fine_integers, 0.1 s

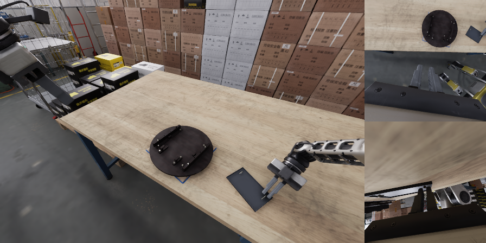R 282 -381 22, -30 74 -60, -93 -37 0, 8. L 475 186 395, 19 -27 -94, -83 -56 0, 17. Base. Head -13 40. Camera 123 -19 568, 75 -17 -64, -22 -97 0
28245,-38081,2222,-20196,13642,10052,823,47458,18613,39504,26108,-13802,4483,1666,0,0,0,-2255,6982

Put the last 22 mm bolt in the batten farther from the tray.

28293,-37986,1903,-20266,13580,10075,911,47487,18603,39521,26085,-13817,4473,1666,0,2,3,-2249,6982
